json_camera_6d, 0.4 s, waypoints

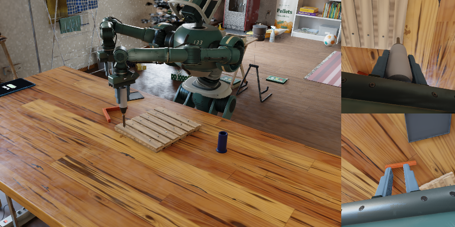R -315 -210 1823, -1 89 45, 90 -19 39, 23. L -214 -63 1568, -1 90 44, -78 27 -57, 37. Base. Camera 1592, 2 -89 -45
{"right": {"position": [-0.315, -0.210, 1.823], "rotation": [-0.431, -0.411, 0.803, 0.902, -0.187, 0.389], "gripper": 0.023}, "left": {"position": [-0.214, -0.063, 1.568], "rotation": [0.629, 0.352, -0.693, -0.777, 0.270, -0.569], "gripper": 0.037}, "base": [0.000, 0.000, 0.000]}

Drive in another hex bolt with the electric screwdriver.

{"right": {"position": [-0.315, -0.210, 1.823], "rotation": [-0.432, -0.411, 0.803, 0.902, -0.187, 0.389], "gripper": 0.023}, "left": {"position": [-0.214, -0.062, 1.567], "rotation": [0.630, 0.351, -0.693, -0.776, 0.271, -0.569], "gripper": 0.000}, "base": [0.000, 0.000, 0.000]}
